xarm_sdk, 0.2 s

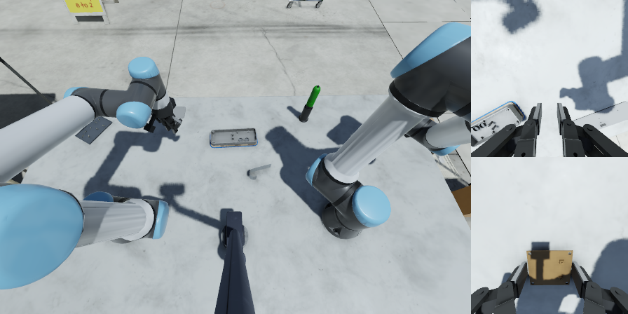R 428 -666 18, 0 0 -100, -81 59 0, 67. L 398 247 161, 0 0 -100, 46 89 0, 24. Camera -96 -1 845, 46 -1 -89, -2 -100 0
right.set_servo_cartesian([428.1, -666.0, 18.4, 179.7, 0.0, -126.3])
right.set_gripper_position(662)
left.set_servo_cartesian([397.7, 246.6, 161.0, -179.9, 0.2, 152.9])
left.set_gripper_position(238)

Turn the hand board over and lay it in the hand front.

right.set_servo_cartesian([428.2, -666.0, 18.3, 179.7, -0.1, -126.3])
right.set_gripper_position(632)
left.set_servo_cartesian([397.6, 246.6, 161.1, -179.9, 0.2, 152.9])
